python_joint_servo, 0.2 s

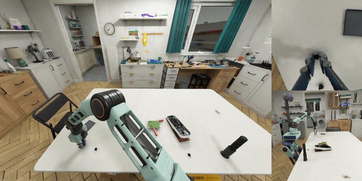R joints -45 57 20 80 -20 40 -15, 348 533 24, 1 13 -99, 100 -8 0, 16. Torso joints 328. Base. Head 1 33. Camera 9 136 725, 84 1 -54, 1 -100 0
arm.servo_j([-0.789, 0.988, 0.346, 1.393, -0.343, 0.695, -0.265])
arm.gripper.move(0.016)
torso.move(0.328)
base.move(0.000, 0.000, 0.000)
head.move(0.015, 0.574)

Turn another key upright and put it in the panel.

arm.servo_j([-0.794, 0.985, 0.344, 1.392, -0.346, 0.701, -0.264])
arm.gripper.move(0.009)
head.move(0.015, 0.573)
